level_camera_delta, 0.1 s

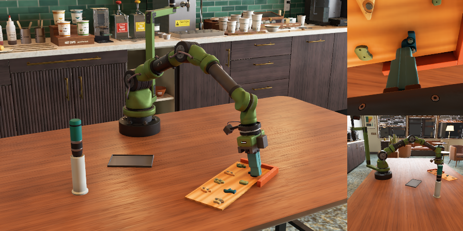R 252 577 1260, 17 98 -13, 59 0 81, 0. Camera 605, 0 30 95, 100 0 0

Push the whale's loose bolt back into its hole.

R499501497501500499501
